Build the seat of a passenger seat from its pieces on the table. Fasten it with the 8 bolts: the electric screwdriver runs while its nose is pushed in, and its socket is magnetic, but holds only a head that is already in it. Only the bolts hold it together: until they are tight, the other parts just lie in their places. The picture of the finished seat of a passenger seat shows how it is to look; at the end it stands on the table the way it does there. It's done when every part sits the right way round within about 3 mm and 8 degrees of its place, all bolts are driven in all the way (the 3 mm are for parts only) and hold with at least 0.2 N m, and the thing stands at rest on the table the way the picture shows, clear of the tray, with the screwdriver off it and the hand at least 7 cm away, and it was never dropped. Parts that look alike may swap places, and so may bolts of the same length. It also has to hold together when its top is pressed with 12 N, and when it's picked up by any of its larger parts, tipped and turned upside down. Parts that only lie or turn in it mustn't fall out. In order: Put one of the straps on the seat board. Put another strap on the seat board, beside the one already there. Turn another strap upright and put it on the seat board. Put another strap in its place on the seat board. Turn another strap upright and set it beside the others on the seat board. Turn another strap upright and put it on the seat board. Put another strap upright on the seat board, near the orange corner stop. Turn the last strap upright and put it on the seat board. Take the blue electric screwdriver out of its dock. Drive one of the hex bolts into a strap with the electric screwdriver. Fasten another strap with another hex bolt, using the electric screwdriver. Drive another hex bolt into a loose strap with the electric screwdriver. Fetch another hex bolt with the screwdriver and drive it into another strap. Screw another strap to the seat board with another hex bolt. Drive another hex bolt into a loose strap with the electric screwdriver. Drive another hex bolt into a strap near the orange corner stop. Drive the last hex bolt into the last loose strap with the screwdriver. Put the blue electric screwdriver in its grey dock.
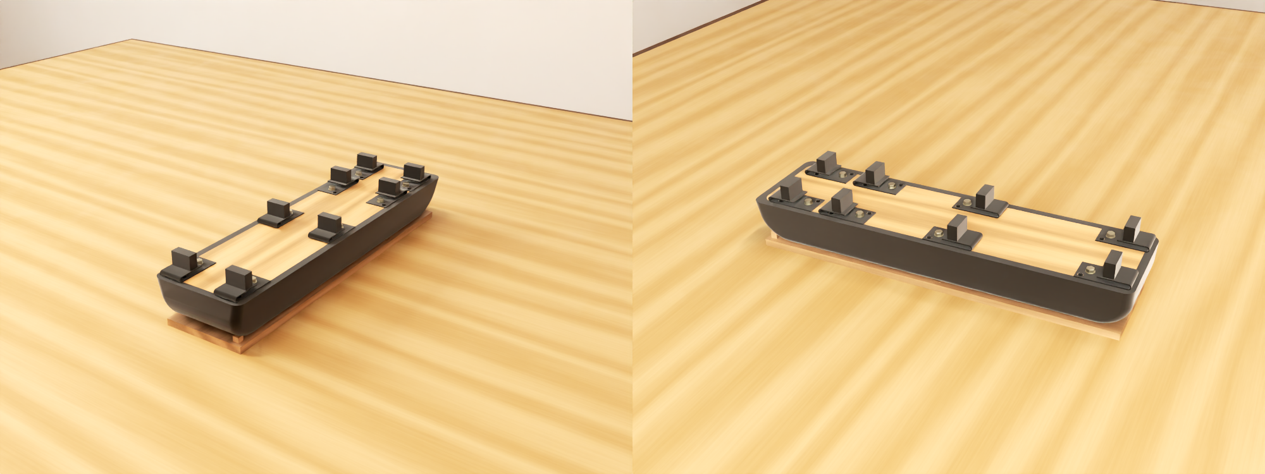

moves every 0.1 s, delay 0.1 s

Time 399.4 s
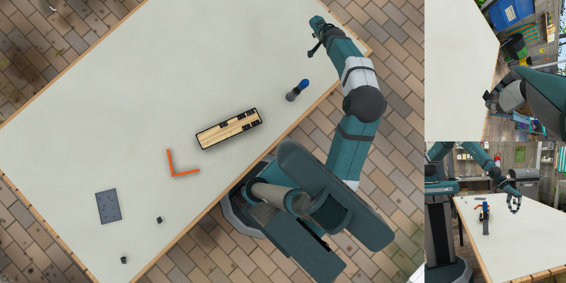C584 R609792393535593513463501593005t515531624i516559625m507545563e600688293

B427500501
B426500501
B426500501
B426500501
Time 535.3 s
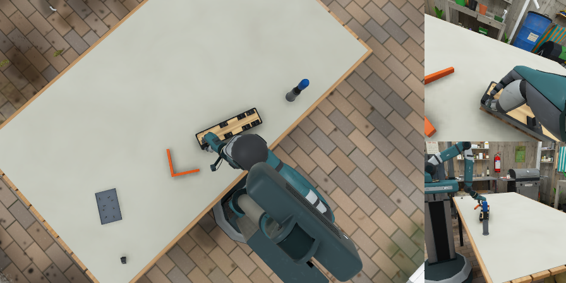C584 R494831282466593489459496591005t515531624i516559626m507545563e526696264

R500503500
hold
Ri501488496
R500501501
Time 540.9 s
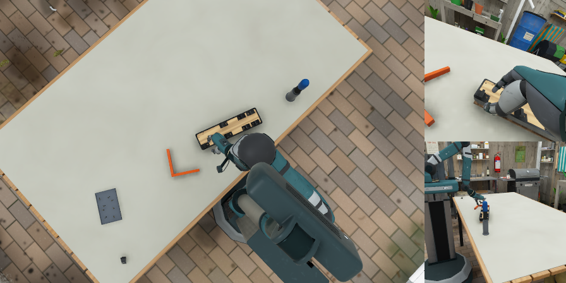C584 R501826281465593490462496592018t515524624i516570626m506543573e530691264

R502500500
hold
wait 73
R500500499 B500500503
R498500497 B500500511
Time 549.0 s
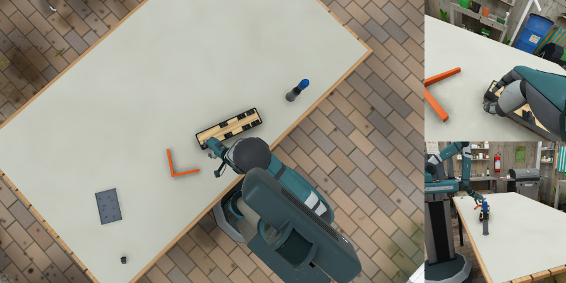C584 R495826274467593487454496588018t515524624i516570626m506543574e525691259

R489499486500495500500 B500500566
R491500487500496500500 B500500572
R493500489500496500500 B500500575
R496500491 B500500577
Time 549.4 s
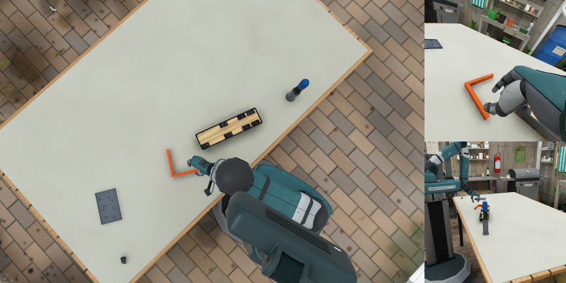C584 R480826251471593479432496573018t515524624i516570626m506543574e514691245

R498499494500498500500 B500500577
B500500575
R501500501500500500500 B500500570
R502500505500502500500 B500500562
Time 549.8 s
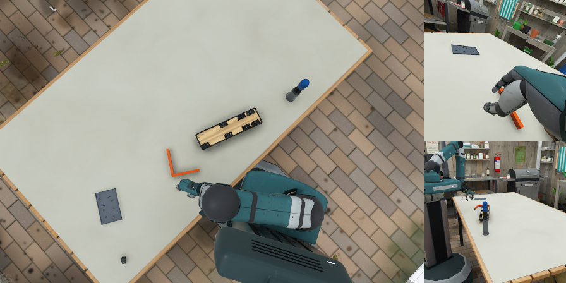C584 R471826227478594472416496553018t515524624i516570626m506543574e506691229

R502500509500503500500 B500500553
R502500511500503500500 B500500544
R502500514500504500500 B500500533
R502500517500505500500 B500500520
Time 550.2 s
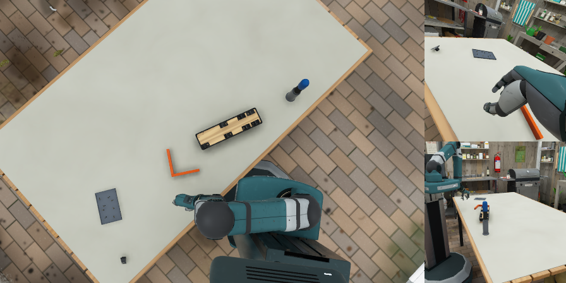C584 R469826213482594469409496542018t515524624i516570626m506543574e503691220

R503500519500505500500 B499500507
R503500519500505500500 B491500500
R502500515500504500500 B477500499
R501500508500503500500 B462500499
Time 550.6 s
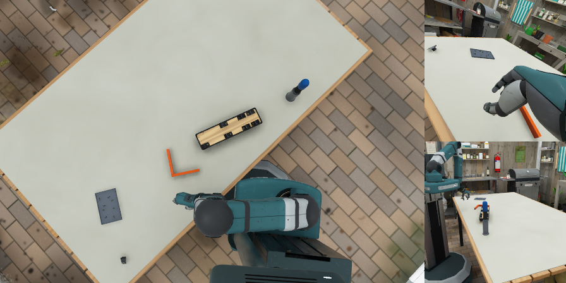C584 R469826216481593470411496545018t515524624i516570626m506543574e502691222

R501500503 B451500500
B444500500
R500500501 B442500499
B444500499
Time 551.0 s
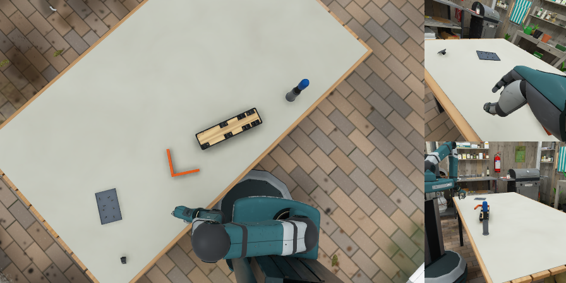C584 R467826199480593470412496548018t515524624i516570626m506543574e500691204

B450500500
B460500500
B474500500
B489500499
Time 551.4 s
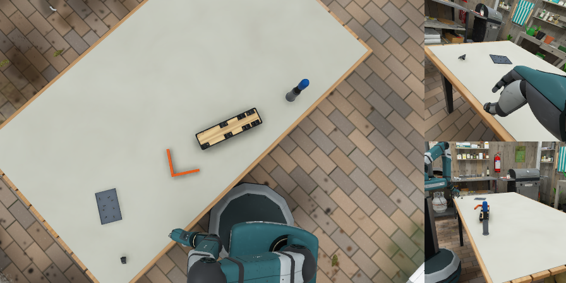C584 R465826177480593471412496548018t515524624i516570626m506543574e497691183

R501500503 B498500494
R501500507500502500500 B501500483
R502500511500503500500 B500500469
R504499515500505500500 B500500457
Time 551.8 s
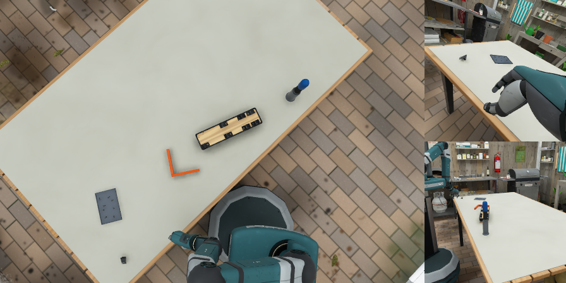C584 R465826178479593471414496551018t515524624i516570626m506543574e498691182

R506499518500505500500 B500500447
R506500518500505500500 B500500439
R506500516500505500500 B500500432
R506500512500504500500 B500500427
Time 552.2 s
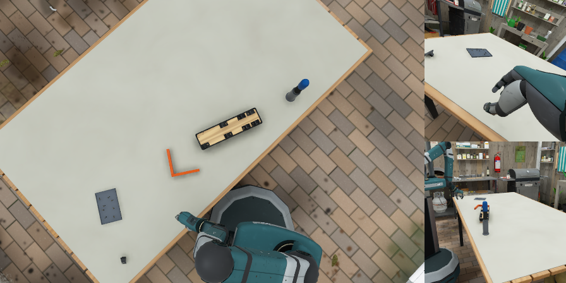C584 R472826200473593476427496568018t515524624i516570626m506543574e503691197

R506500510500503500500 B500500423
R505500507500502500500 B500500422
R503500504 B500500424
R501500501 B500500428
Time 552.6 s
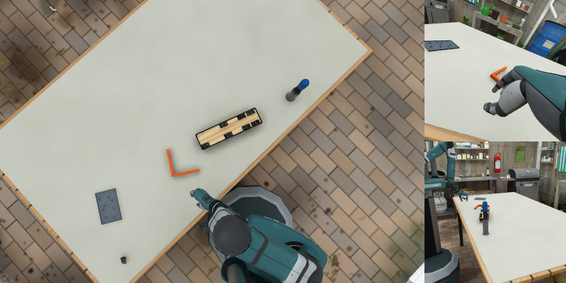C584 R486826224468593484448497586018t515524624i516570626m506543574e515691213

R498500498 B500500433
R496500496500498500500 B500500441
R493500494501497500500 B500500450
R490499492501496500500 B500500461
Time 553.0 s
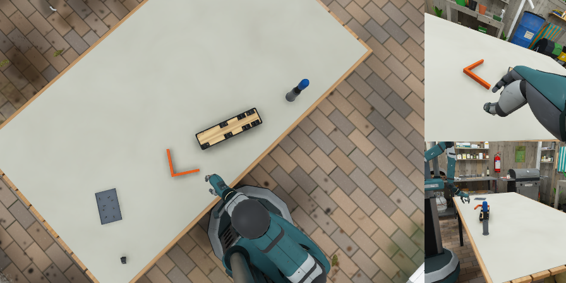C584 R500826238466593491466497594018t515524624i516570626m506543574e526691221

R488499490500496500500 B500500473
R486500488500495500500 B500500486
R484500487500495500500 B498500496
R486500489500495500500 B492500500
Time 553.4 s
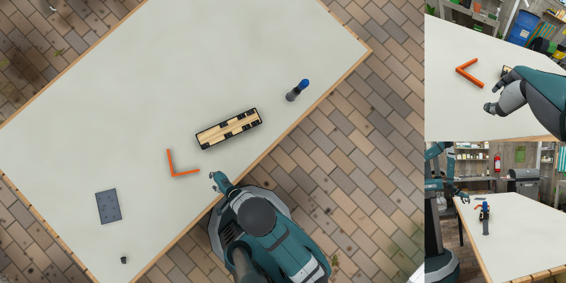C584 R502826240465593492468496595018t515524624i516570626m506543574e529691222

R490500492500497500500 B484500501
R494500494500498500500 B474500501
R497500496 B466500500
B458500500
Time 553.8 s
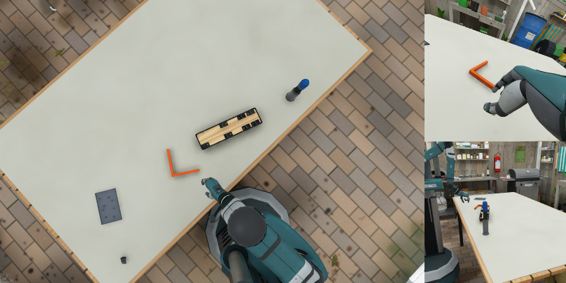C584 R493826232466593490463496593018t515524624i516570626m506543574e521691215

B451500500
B445500500
B439500500
B435500500
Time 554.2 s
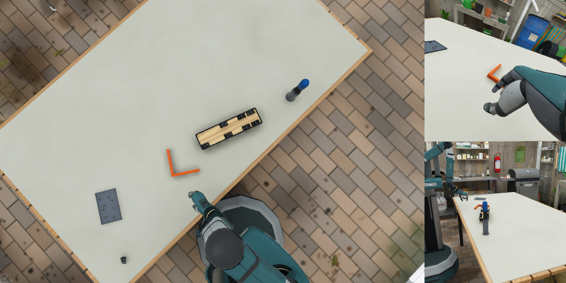C584 R478826217466593490463496593018t515524624i516570626m506543574e506691200

B432500500
B430500500
B429500500
B430500500
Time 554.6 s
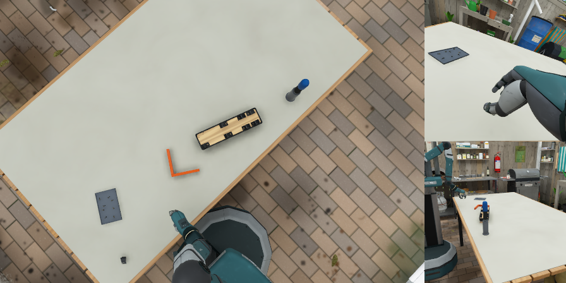C584 R457826197466593490463496593018t515524624i516570626m506543574e485691180

B432500500
B434500500
B438500500
B443500499
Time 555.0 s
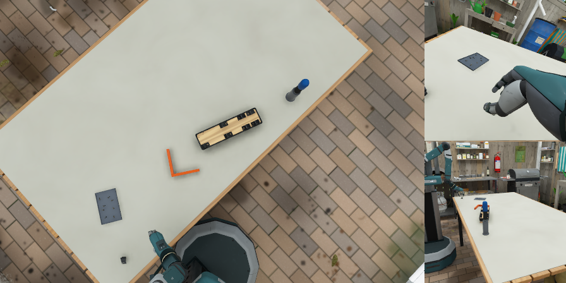C584 R436826177466593490463496593018t515524624i516570626m506543574e464691160

B449500500
B455500500
B463500500
B471500500
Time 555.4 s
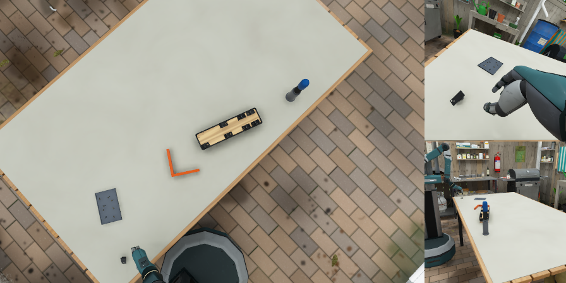C584 R420826161466593490463496593018t515524624i516570626m506543574e448691144

B480500500
B489500500
hold
hold
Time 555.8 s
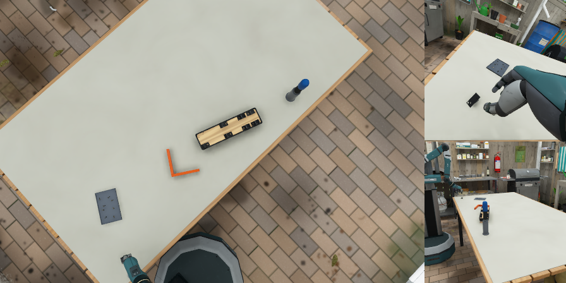C584 R413826154466593490463496593018t515524624i516570626m506543574e441691138

hold
hold
hold
hold
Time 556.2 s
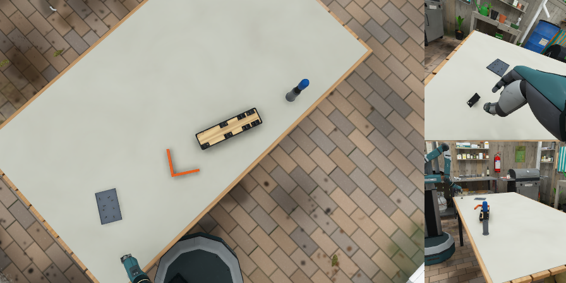C584 R413826154466593490463496593018t515524624i516570626m506543574e441691138

hold
hold
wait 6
R500500500498501499500
R499501500495503499500
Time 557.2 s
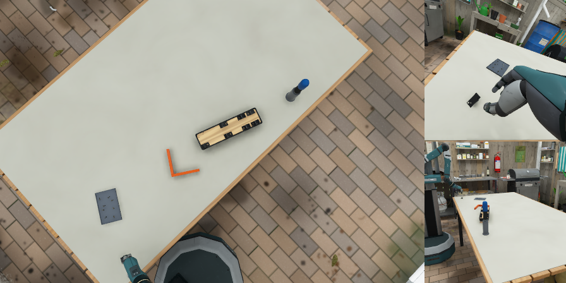C584 R413826155466593490463496593018t515524624i516570626m506543574e441691138

R498501501492505498500
R498501501489507497500
R497501502486509496500
R497502502485510495500
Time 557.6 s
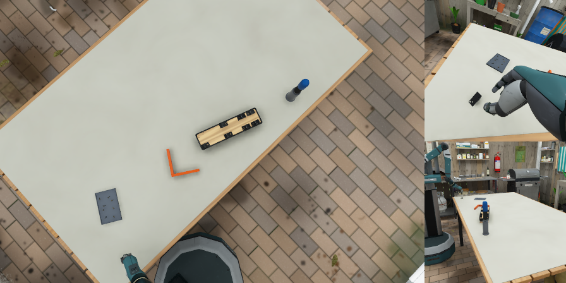C584 R412827154467593482470508595018t515524624i516570626m506543574e442688136

R497502502485511494500
R498503501486511494500
R498503501487511494500
R497502501487511493500
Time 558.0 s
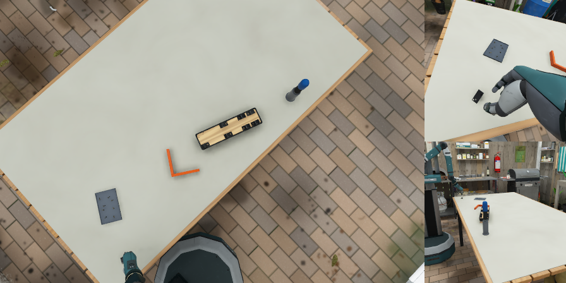C584 R411828154471590467487531594018t515524624i516570626m506543574e444686135

R497502501487512492500
R497502501488512492500
R497503501488512492500
R497503501488512491500
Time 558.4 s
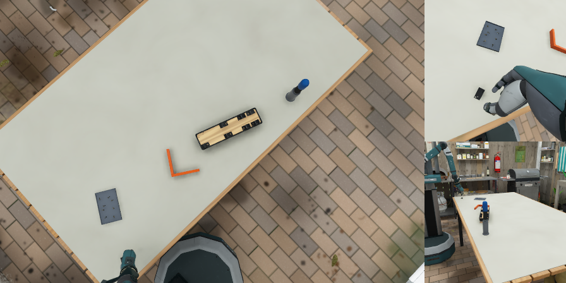C584 R410829154473585455507549587018t515524624i516570626m506543574e443686135

R497503501489512490500
R497503500490512490500
R497504500490512490500
R497504500491512489500
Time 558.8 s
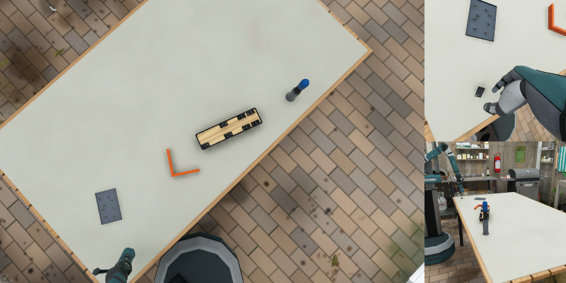C584 R408830154475580446530560575018t515524624i516570626m506543574e441689136

R497504500491512489500
R497504500492512488500
R496504499492511488500
R496503499493511487500
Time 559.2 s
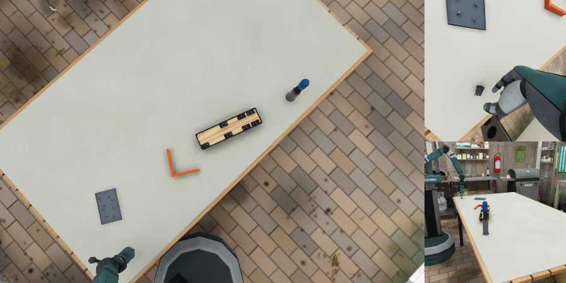C584 R407831154478577440553561559018t515524624i516570626m506543574e438695138

R496503499493511486500
R497504500494511486500
R497504500495511486500
R497504499495510485500
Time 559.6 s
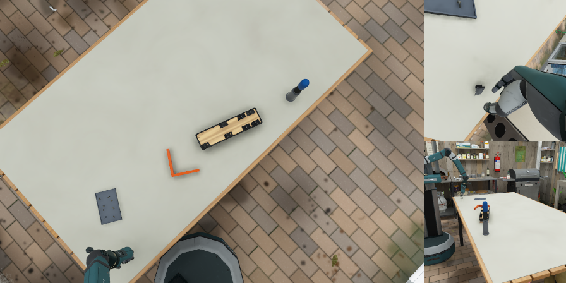C584 R406833153483574435573554542018t515524624i516570626m506543574e434703140

R496504499495510485500
R496505500496509484500
R497504500497509484500
R497504500497509484500
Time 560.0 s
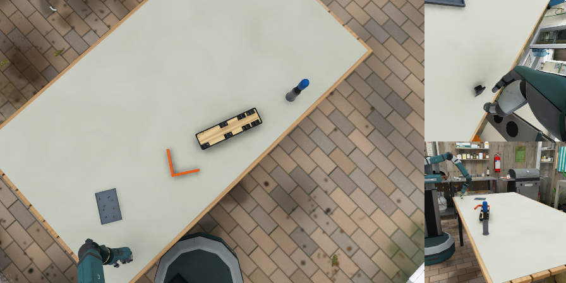C584 R404834153489573433589537527018t515524624i516570626m506543574e429715141

R496505500497508483500
R496505500498507483500
R497504500499506485500
R498503500499505487500
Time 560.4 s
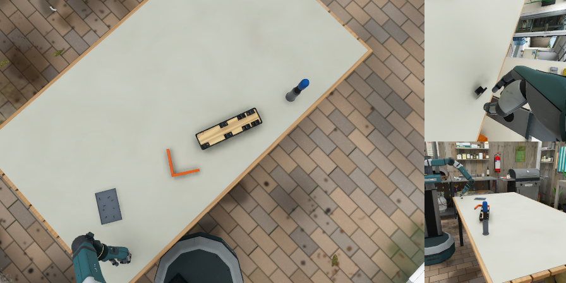C584 R403836153499572431598514514018t515524624i516570626m506543574e426730142

R499502499499503490500
R499502500500502494500
R500501500500501497500
hold
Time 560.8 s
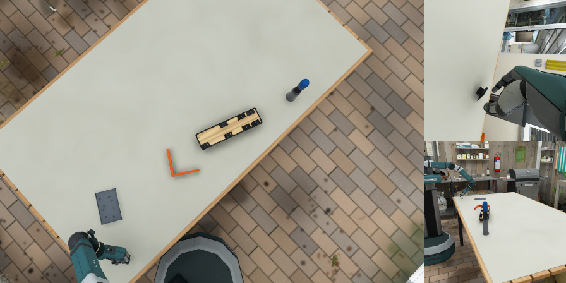C584 R402837152506571430600499508018t515524624i516570626m506543574e425741141

hold
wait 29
R500500501
R500502502
R499505504500501500500
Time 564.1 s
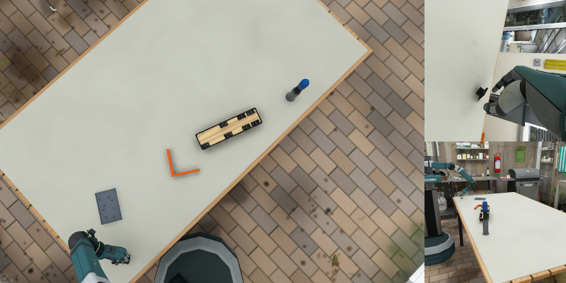C584 R402837152507571430600498508018t515524624i516570626m506543574e425742141

R499508506
R499510507500501501500
R500510505
R501508503500501500500
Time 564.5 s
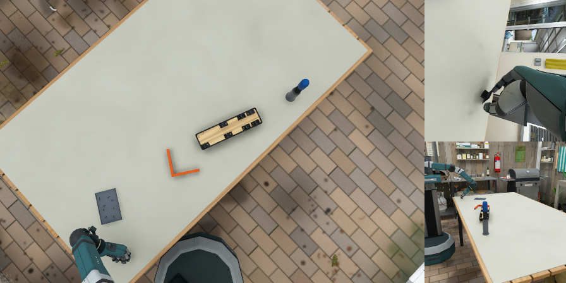C584 R402840155506571430600499507018t515524624i516570626m506543574e426747142

R501505502
R500503501
hold
R500500500
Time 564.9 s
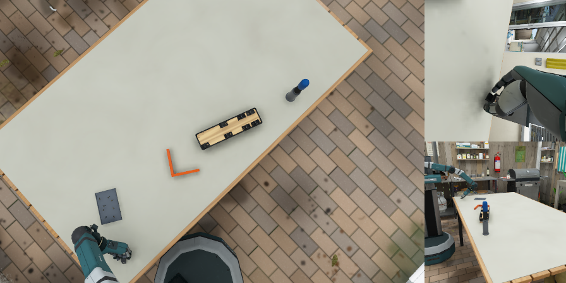C584 R402843156505571430600499506018t515524624i516570626m506543574e427751142

Rt500502500i500496500
Rt500505500i500494500
Ri500493500
Rt500505500i500493499
Rt500504500i500493500
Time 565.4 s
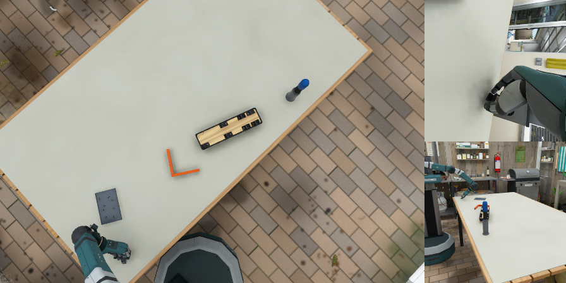C584 R402843156505571430600499506012t515527624i516565626m506543574e427751142

Rt500504500i500494500
Rt499500500i500498500
Rt500504499i501496498m500500499
Rt500508498i501493497m500500497
